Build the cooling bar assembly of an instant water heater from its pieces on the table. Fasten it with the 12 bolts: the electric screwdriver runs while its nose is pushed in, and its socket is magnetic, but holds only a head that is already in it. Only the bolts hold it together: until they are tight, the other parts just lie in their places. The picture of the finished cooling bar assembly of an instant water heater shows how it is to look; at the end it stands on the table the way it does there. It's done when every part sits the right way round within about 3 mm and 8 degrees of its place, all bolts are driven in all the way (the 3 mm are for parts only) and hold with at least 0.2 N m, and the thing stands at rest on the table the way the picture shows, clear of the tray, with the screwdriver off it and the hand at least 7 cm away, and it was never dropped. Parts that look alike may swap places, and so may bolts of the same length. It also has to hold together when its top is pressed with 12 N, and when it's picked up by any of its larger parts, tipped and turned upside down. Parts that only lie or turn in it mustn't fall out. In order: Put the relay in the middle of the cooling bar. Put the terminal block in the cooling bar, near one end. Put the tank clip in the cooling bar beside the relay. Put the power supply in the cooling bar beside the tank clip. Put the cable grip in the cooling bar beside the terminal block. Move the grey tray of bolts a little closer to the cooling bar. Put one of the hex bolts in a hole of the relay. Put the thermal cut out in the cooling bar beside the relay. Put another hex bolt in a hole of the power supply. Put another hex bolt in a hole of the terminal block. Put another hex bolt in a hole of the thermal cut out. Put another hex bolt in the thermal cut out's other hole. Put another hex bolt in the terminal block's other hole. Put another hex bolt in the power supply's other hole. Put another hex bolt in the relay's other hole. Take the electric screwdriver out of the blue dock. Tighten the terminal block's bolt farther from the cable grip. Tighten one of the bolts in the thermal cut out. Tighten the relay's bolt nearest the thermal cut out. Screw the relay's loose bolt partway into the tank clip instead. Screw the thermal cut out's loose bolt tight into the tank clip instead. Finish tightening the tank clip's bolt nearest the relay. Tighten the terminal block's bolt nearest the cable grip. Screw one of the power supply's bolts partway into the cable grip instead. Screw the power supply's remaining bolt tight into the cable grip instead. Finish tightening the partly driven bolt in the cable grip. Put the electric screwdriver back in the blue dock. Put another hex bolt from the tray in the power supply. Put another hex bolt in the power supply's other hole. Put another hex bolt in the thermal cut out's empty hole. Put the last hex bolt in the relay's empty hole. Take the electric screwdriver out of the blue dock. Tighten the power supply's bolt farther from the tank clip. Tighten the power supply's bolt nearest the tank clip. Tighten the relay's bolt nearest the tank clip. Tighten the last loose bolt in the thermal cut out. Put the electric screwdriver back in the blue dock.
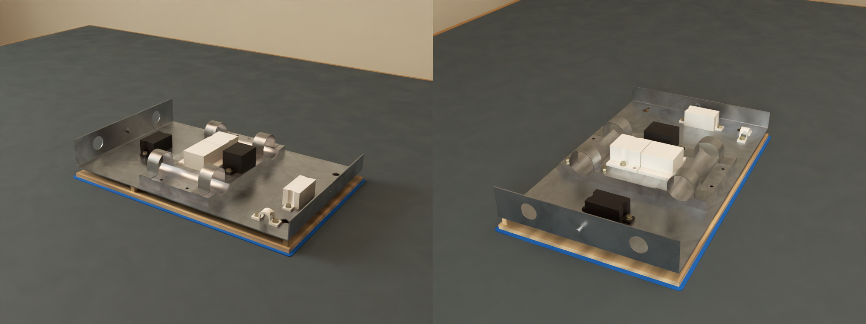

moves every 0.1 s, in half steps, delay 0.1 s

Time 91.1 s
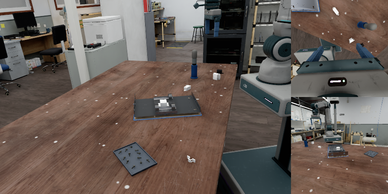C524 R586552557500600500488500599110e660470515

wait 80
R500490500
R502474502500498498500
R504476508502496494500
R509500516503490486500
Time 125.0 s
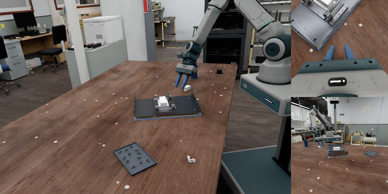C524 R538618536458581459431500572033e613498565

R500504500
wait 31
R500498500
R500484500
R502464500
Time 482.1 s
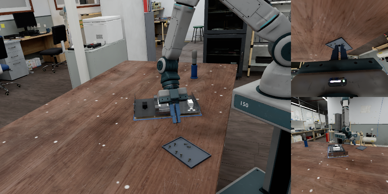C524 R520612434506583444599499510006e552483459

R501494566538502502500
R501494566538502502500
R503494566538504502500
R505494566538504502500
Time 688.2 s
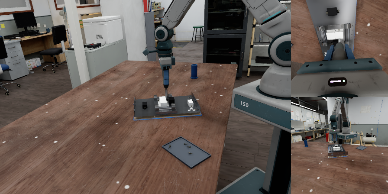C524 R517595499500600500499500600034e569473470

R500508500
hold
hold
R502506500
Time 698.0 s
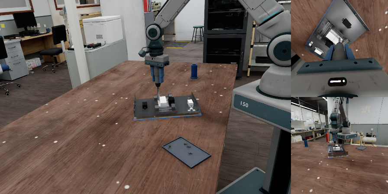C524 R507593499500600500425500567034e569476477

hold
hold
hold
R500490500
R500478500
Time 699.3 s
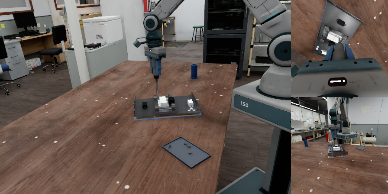C524 R505584500500600500450500587034e571473472

R494498508500536500500
R492500508500536500500
R494508506500534500500
R496516506500532500500e488510505
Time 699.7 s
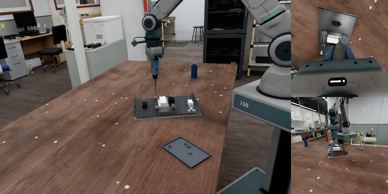C524 R504584502500600500474500597034e569474471

R496524504500526500500
R498528504500520500500
R498526502500514500500
R500520502500510500500
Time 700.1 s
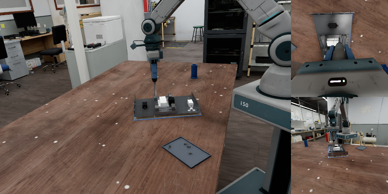C524 R503589503500600500494500600034e566476472

R500510502500506500500
hold
hold
hold
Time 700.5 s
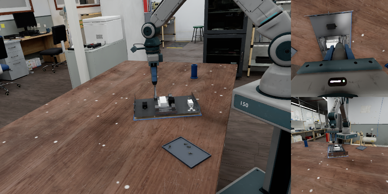C524 R503592503501600499499501600034e564478473

hold
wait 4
R500500500
R502502500
R502504500
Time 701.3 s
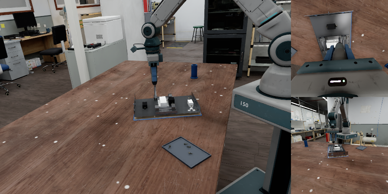C524 R503592503501600499499501600034e564478473

R502504500
R500504500
R500504500
R502502498
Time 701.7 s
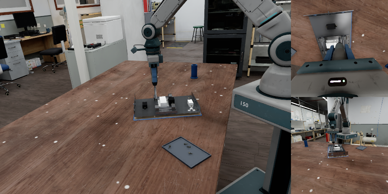C524 R503593503501600499499501600034e564478473

R502500498
hold
hold
hold
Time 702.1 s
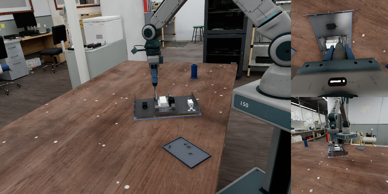C524 R503594503501600500499500600034e564479473

R500498500
hold
R500502500
R500506500
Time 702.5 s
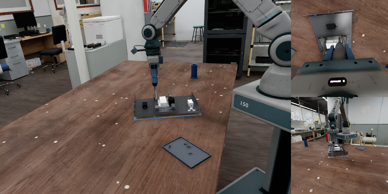C524 R503594503501600499499501600034e564479473

R500508500
R500506500
R500508500
R500510500
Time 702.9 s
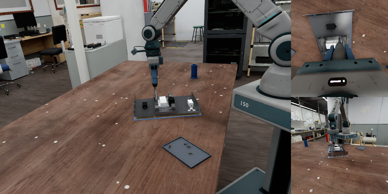C524 R503595503501600499499501600034e563479473

hold
hold
R502506500
hold
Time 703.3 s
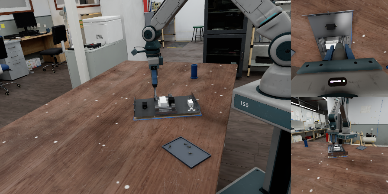C524 R503595503500600500499500600034e563479473

hold
hold
hold
hold
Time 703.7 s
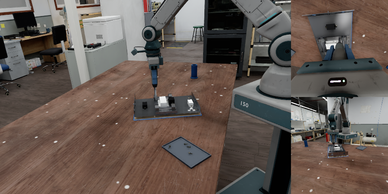C524 R503595503500600499499501600034e563479474

hold
hold
hold
hold
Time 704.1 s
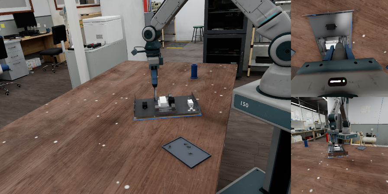C524 R503595503500600500499500600034e563479474

hold
hold
hold
hold
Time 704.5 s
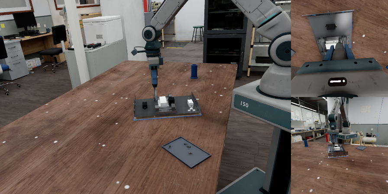C524 R503595503500600500499500600034e563479474

R502506500
R502508500
hold
hold
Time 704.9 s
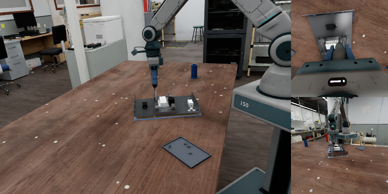C524 R503595503500600500499500600034e563479474

hold
hold
hold
hold
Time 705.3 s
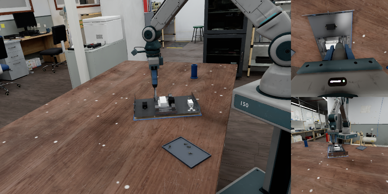C524 R503595503500600499499501600034e563479474

hold
hold
hold
hold
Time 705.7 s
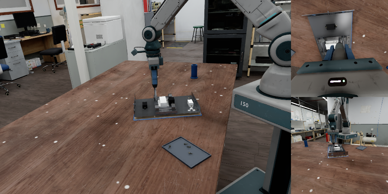C524 R503595503500600499499501600034e563479474

hold
hold
hold
hold
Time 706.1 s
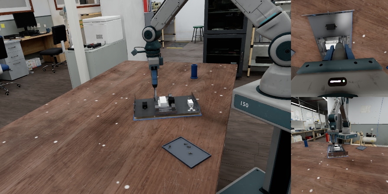C524 R503596503500600500499500600034e563479474

hold
hold
hold
hold
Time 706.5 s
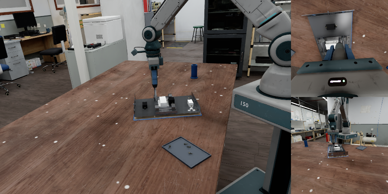C524 R503596503500600499499501600034e563479474

hold
hold
hold
hold
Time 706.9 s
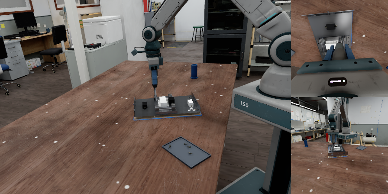C524 R503596503500600500499500600034e563479474

hold
hold
hold
hold
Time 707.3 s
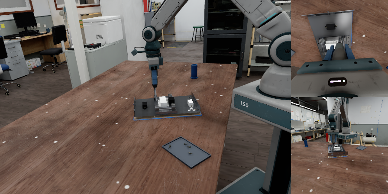C524 R503596503500600500499501600034e563479474

hold
hold
hold
hold
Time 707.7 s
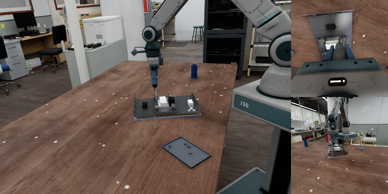C524 R503596503500600499499501600034e563479474

hold
hold
hold
hold
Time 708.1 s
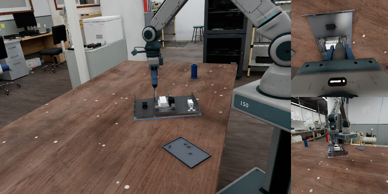C524 R503596503500600500499500600034e563479474

hold
hold
hold
hold
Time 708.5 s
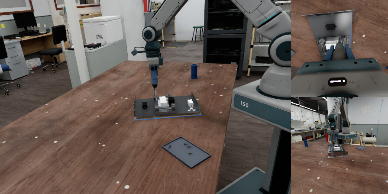C524 R503596503500600500499500600034e563479474

hold
hold
hold
hold
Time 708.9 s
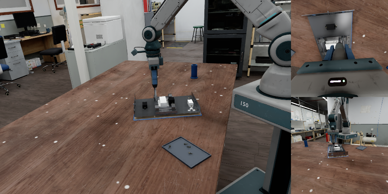C524 R503596503500600500499500600034e563479474

hold
hold
hold
hold
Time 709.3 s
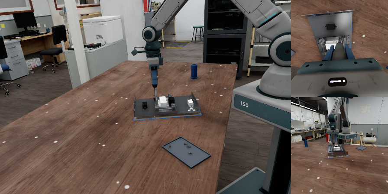C524 R503596503500600500499500600034e563479474

hold
hold
R502504500
R502492498
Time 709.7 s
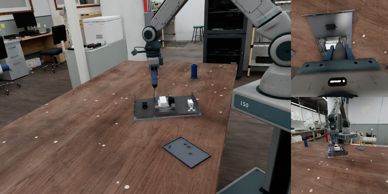C524 R503596503500600500499500600034e563479474

R502476498
R502458496
R504448494
R523460479
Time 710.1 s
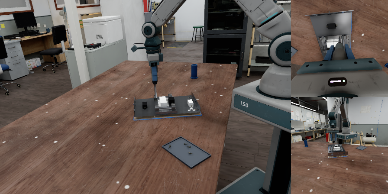C524 R504590503500600500499500600034e565477472

R546476462
R564488451
R568496449
R556502453500500500500
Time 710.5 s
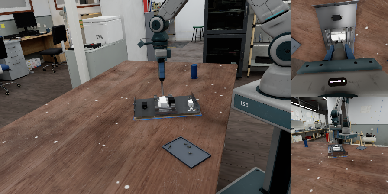C524 R514585495500600500499500600034e572470467

R542502462
R523506477
R508512492
hold
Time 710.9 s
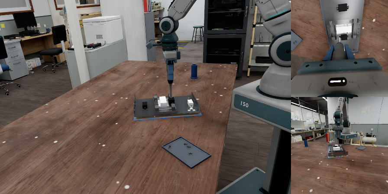C524 R521586488500600500499500600034e578465462

hold
hold
hold
R500500500
hold
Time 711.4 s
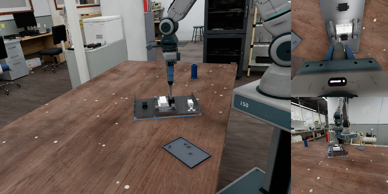C524 R521588488500600500499500600034e577466462

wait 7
R502498500500500502500
R506500500500500504500
R510500500500500506500
R510500500502500508500
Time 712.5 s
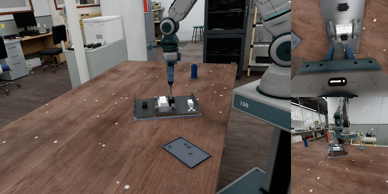C524 R522588488499600500499500600034e578466462

R510500498502500508500
R510500498500500508500
R510502500500500508500
R510502502500502508500
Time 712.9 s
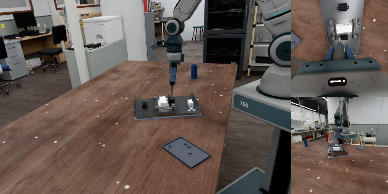C524 R524588488493600501499499600034e581464462

R510500500500500508500
R510500498502500506500
R510502498502500506500
R508502498500500508500
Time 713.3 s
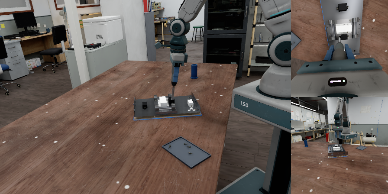C524 R526589488488599502499498600034e583463462

R508502500500500508500
R510500500500500508500
R508502498500500506500
R506506500502500504500
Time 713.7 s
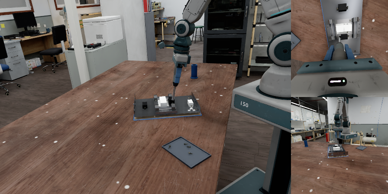C524 R528590487482598502499498600034e586462462

R504510502
R502510502500500502500
R500508502
R500508502500500502500
